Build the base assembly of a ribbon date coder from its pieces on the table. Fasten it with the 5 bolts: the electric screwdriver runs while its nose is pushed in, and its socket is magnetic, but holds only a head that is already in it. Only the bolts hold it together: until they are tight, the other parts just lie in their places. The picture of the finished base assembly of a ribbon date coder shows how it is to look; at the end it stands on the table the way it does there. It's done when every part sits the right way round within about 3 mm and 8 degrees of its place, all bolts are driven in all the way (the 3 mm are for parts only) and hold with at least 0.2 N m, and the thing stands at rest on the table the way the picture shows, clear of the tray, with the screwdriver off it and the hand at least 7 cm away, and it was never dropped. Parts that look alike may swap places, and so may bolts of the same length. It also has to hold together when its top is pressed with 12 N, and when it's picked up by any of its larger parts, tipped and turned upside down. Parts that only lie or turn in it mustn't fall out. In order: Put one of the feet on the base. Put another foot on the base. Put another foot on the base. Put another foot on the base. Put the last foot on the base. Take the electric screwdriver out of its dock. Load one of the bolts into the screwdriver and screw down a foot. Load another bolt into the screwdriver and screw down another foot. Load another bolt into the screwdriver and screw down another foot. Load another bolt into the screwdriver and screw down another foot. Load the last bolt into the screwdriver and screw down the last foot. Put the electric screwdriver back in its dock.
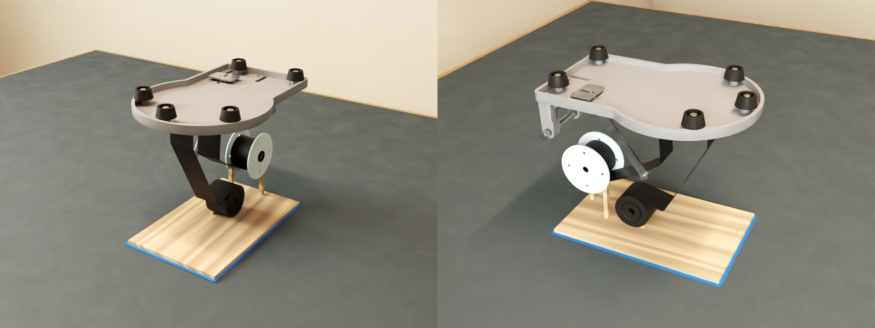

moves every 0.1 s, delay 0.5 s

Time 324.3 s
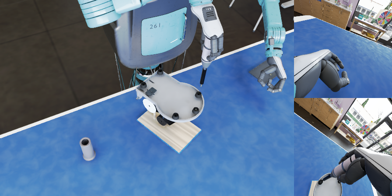C551 R544647411503600497527496404027t509527624i525568625m506571625e468608410 L617721437439558446422470555004t518467606i519439607m506456574e628675549

L514505523513487493500
L514505524513487493500
L514505523512487493500
L514506523512487493500
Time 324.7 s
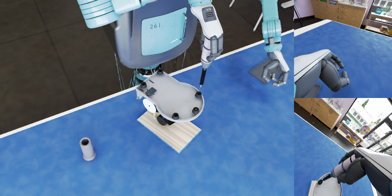C551 R544647411503600497527496404027t509527624i525568625m506571625e467608410 L625723446456573447411471534004t518467606i519439607m506456574e629671552

L513507525513487493500
L512508527513487493500
L511509529513487493500
L508509531512488493500
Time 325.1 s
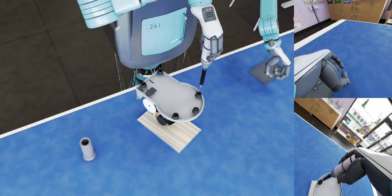C551 R544647411503600497527496404027t509527624i525568625m506571625e467608410 L632726456474585455403477511004t518467606i519439607m506456574e629670552

L505508532510489494500
L501506528508492496500
L498505521505496498500
L497504513502498499500
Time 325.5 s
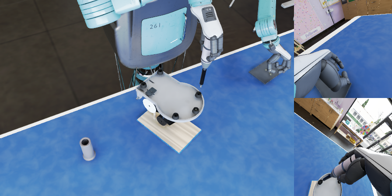C551 R544647411503600497527496404027t509527624i525568625m506571625e467608410 L638729465489593466401486491004t518467606i519439607m506456574e629672551

hold
hold
hold
hold
